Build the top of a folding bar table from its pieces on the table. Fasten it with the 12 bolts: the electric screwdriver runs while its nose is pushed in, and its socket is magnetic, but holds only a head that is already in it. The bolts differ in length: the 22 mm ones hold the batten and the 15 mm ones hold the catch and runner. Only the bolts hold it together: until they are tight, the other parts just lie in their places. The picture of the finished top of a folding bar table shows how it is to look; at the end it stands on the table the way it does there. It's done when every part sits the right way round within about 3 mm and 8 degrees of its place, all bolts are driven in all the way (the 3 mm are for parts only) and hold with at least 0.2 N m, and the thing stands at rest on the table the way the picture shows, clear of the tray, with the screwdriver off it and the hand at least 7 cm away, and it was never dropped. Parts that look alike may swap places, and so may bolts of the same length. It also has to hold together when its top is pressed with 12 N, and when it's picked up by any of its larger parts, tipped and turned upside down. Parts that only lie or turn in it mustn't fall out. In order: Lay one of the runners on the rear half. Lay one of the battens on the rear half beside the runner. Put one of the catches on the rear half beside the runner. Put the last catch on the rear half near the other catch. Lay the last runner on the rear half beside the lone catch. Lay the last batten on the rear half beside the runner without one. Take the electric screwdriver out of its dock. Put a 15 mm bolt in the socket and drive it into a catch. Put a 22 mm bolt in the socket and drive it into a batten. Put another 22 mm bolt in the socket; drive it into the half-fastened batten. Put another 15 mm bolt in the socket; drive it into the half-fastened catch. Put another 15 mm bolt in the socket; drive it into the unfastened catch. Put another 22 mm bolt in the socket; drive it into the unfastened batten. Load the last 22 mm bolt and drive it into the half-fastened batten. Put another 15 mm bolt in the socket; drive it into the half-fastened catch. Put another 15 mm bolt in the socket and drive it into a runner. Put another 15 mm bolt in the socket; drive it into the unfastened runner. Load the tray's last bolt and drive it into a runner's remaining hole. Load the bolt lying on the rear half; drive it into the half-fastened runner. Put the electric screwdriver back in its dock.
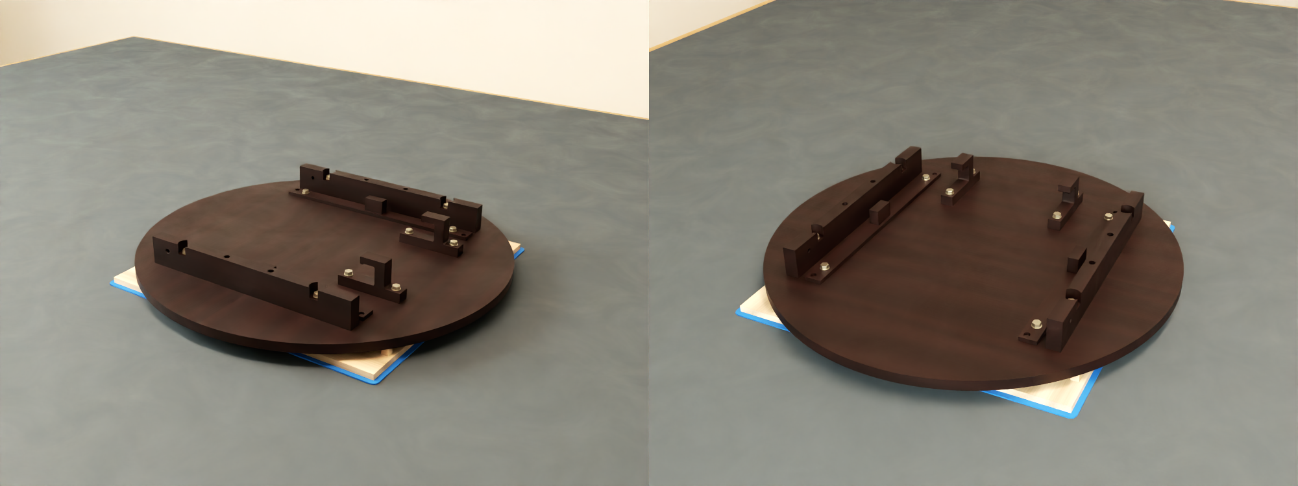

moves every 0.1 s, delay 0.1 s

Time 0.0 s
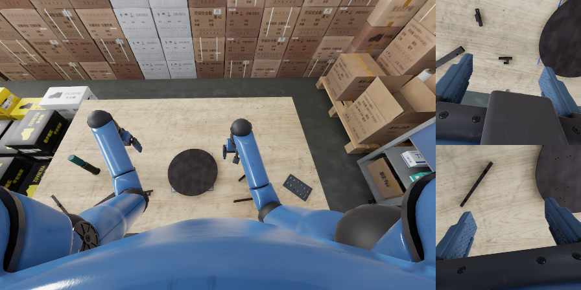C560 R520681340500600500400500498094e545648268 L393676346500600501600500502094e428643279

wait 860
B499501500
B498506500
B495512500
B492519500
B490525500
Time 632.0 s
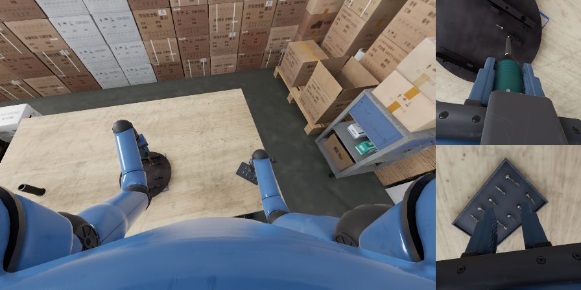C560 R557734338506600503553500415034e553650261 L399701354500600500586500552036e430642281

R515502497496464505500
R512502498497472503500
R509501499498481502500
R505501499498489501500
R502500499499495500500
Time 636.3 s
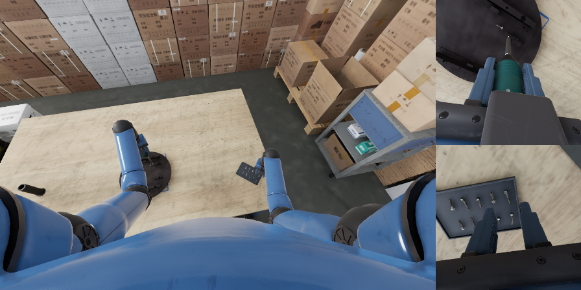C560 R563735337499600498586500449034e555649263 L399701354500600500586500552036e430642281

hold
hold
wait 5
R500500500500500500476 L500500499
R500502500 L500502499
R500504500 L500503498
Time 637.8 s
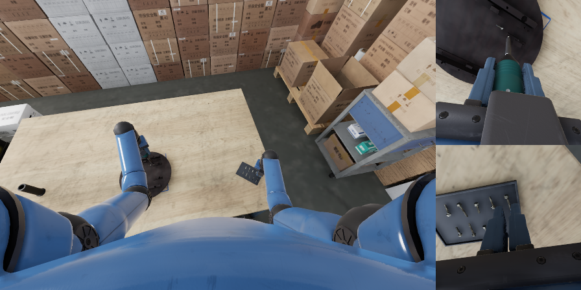C560 R563741337499600498586500449009e555649266 L399703354500600500586500552036e430642280

R501507500
R500504500 L500500499
R500502499 L500500499
R500501499 L500501499
hold
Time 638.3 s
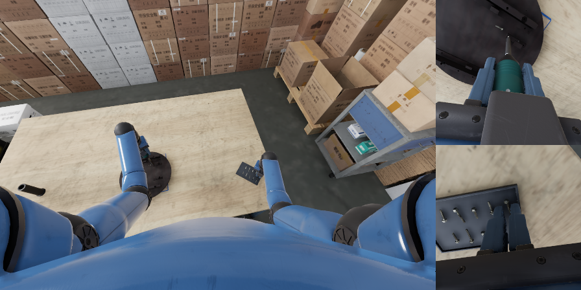C560 R563744337499600498586500449009e555648268 L399704354500600500586500552036e430642280

L501500500
L501500500
hold
hold
L500499499
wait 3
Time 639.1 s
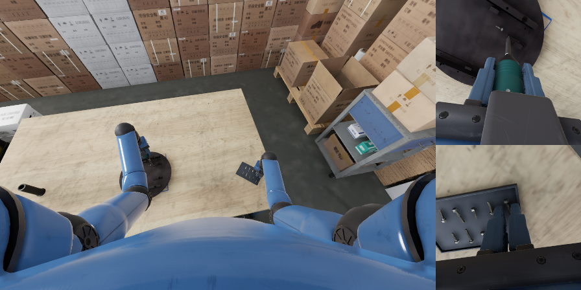C560 R563744337499600498586500449009e555648267 L399705354500600500586500552036e430642280

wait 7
R500500500
R500502500 L500500500
R500503500
R500503500 L500500500
R501502500 L500500500
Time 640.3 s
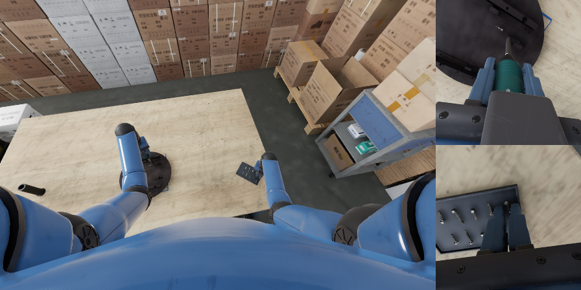C560 R563745337499600498586500449010e555648268 L399706354500600500586500552036e430642281

R501503500 L501500500
R500504500 L501500500
hold
R501503500500500501491
hold
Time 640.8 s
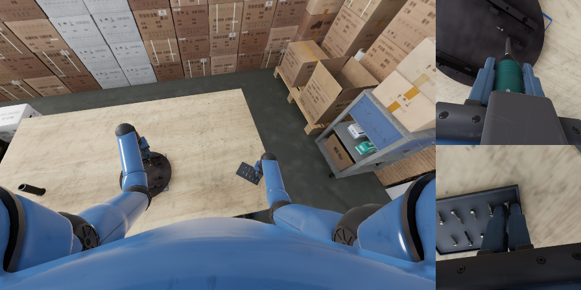C560 R563745338499600498586500449009e555648269 L399706354500600500586500552036e430642281

hold
hold
hold
hold
hold
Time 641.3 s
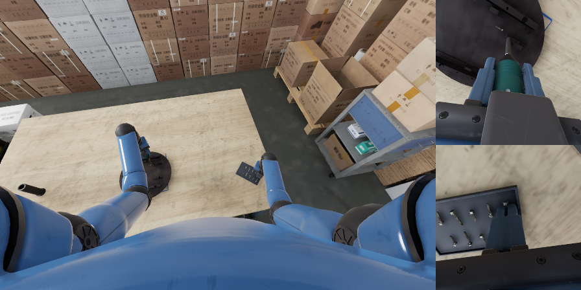C560 R563745338499600499586500449002e555648269 L399706354500600500586500552036e430642281

hold
hold
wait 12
L500498500
L500497500
hold
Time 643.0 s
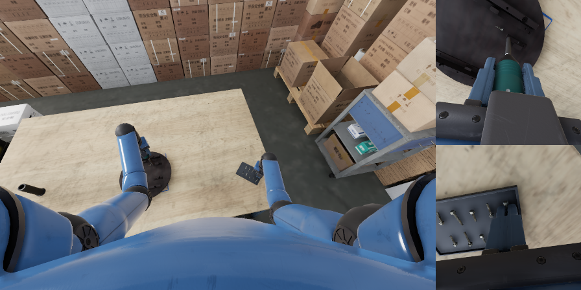C560 R563745338499600499586500449002e555648269 L399706354500600500586500552036e430642281

L500498501
L500499501
L500500501
hold
L501500500
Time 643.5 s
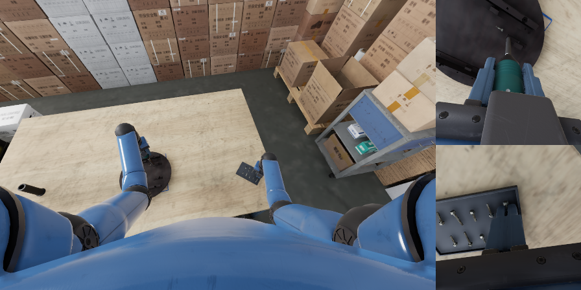C560 R563745338499600499586500449002e555648269 L399706354500600500586500552036e430642281

hold
hold
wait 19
R500499500 L500500500
R500496500 L500501500
R500491500 L500503499
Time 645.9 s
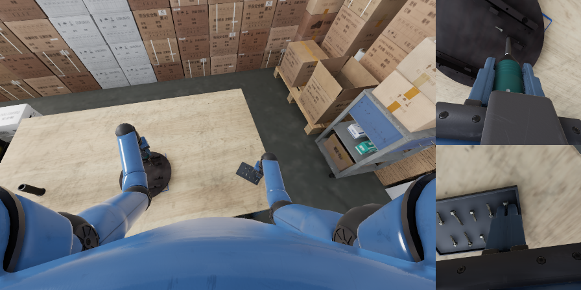C560 R563745337499600499586500449002e555648269 L399706354500600500586500552036e430642281

R500485499500501500500 L500504499
R498481500501504499500 L500505499
R495481501501511498500
R491485501502519498500 L500504500
R488491502503527496500 L500505500
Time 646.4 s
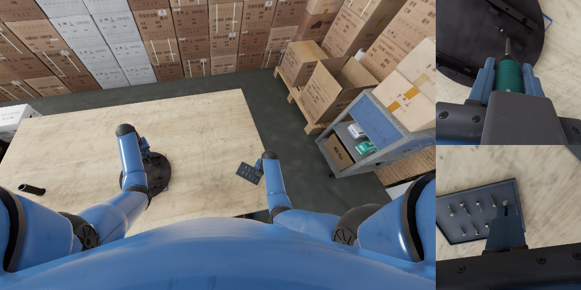C560 R561736338500600500579500439002e554649263 L399707354500600500586500552036e430642281

R486495502504533495500
R484497502504536494500
R483497502503537494500
R483497502502538493500
R483498501501538493500
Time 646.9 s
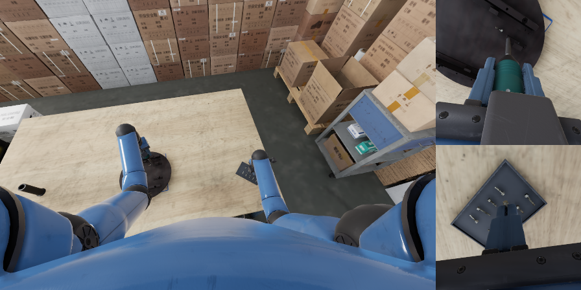C560 R553734339513599503527499404002e551649262 L399707354500600500586500552036e430642281

R483498500500538493500
R484497499499538493500 L500504499
R483497499498538493500
R482497499497538493500
R482497498496538494500 L500504500
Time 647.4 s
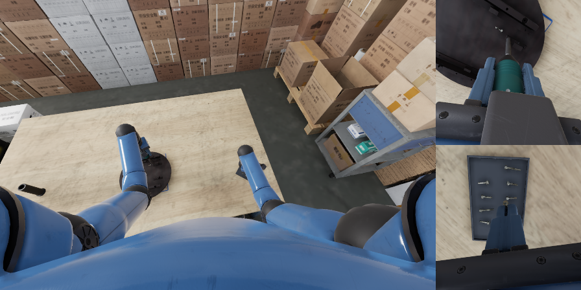C560 R544733338524596488456499410002e546646275 L399707354500600500585500552036e430642281

R482497498495538494500
R482497498494536495500 L501504500
R481497499494535497500 L501504499
R480497499494536497500
R479497499493537498500 L500504499
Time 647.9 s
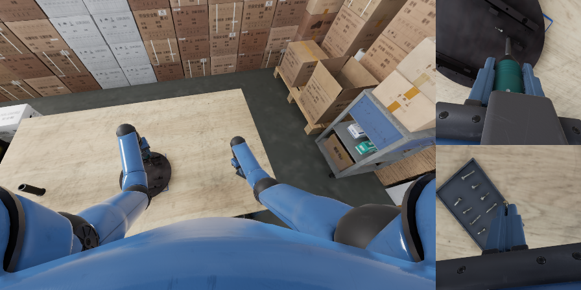C560 R535731337518592466412499453002e542640289 L399707354500600500585500552036e430642281

R478496499493538499500
R477496500493538500500
R476497501493538501500
R476497502493538502500
R476497502493538503500 L500504499
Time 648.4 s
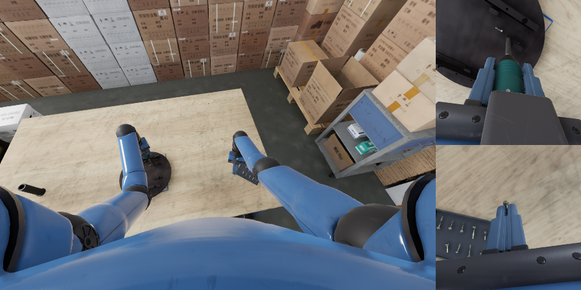C560 R522729337488586450403500523002e542631303 L399708354500600500585500552036e430642281

R477496503493538504500
R477496503494538505500
R477497505496538506500
R476497505497537507500 L500504499
R477496506497536507500
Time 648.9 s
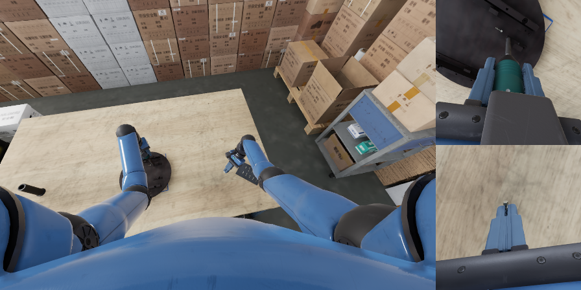C560 R508727339445577467448500585002e548641289 L399708354500600500585500552036e430642281

R480497506498533507500 L500504500
R485498505499528506500
R490498504500520504500
R494499503500511502500 L501504499
R497500501500504501500
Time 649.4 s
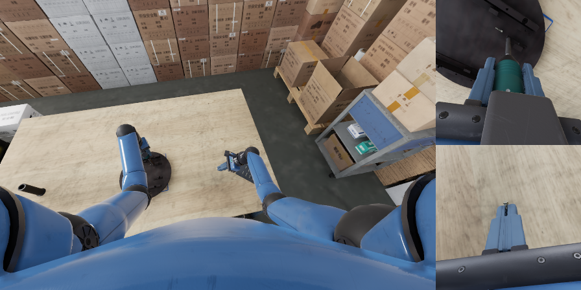C560 R500726342429570496494500600002e549647274 L399708354500600500585500552036e430642282

L500504500
L500504500
hold
L500504499
hold
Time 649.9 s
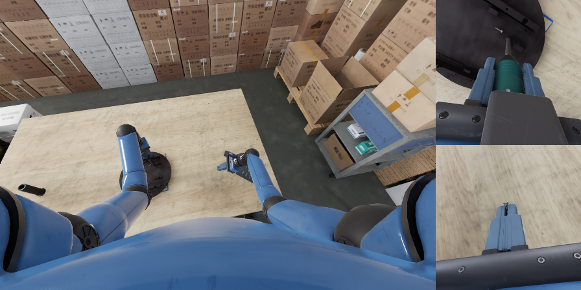C560 R500726342428569498498500600002e550647273 L399708354500600500585500552036e430642281

hold
L501504499
hold
hold
hold
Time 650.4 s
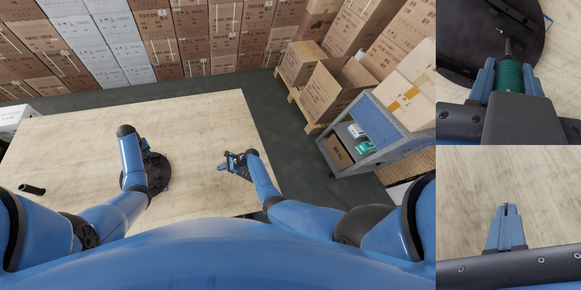C560 R500726342428569498498500600002e550647273 L399708354500600500585500553036e430642281

hold
L500504499
hold
hold
hold
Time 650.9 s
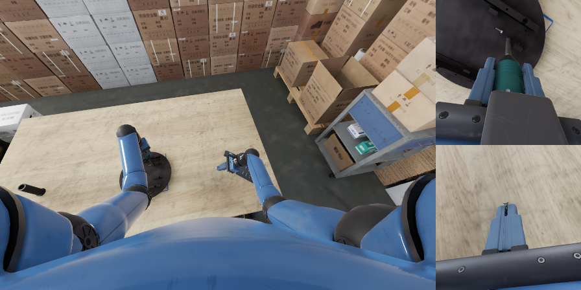C560 R500726342428569498498500600002e549647273 L399708354500600500585500552036e430642281

hold
hold
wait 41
L501503499
L501501499
L501497499
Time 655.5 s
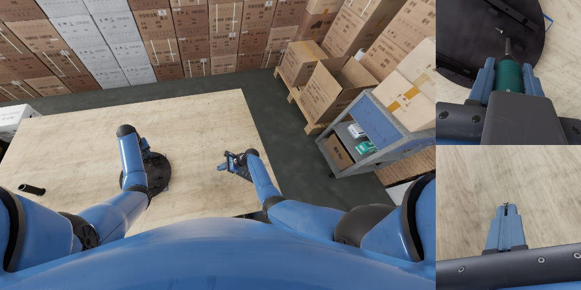C560 R500726342428569498498500600002e550647273 L399708354500600500585500552036e430642281

L501491499
L505485499500501498500
L513478498500501496500
L525480495500500493500
L540485493500500489500
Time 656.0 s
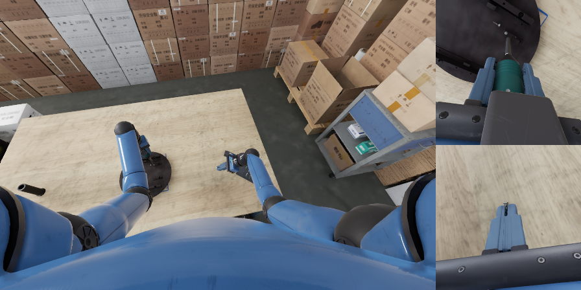C560 R500726342428569498498500600002e550647272 L405700353505600500586495551036e432643279

L546489493500500488500
L550492493500500487500
L552493492500500486500
L554494491500500486500
L555493491500500485500
